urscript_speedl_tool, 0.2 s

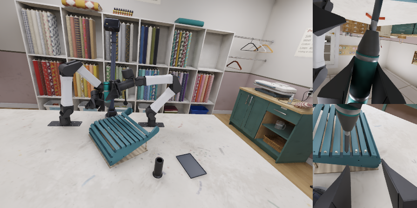R -336 413 858, 39 41 -83, -75 -39 -54, 62. L -277 328 822, -80 27 -54, 54 -7 -84, 37. Camera 556, 4 37 93, 99 -11 0

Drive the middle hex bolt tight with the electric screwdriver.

speedl(in_tool([0.000, 0.000, 0.000, 0.00, 0.00, 0.00]), a=5) # right
rq_move(46) # right
speedl(in_tool([0.000, 0.000, 0.000, 0.00, 0.00, 0.00]), a=5) # left
rq_move(162) # left
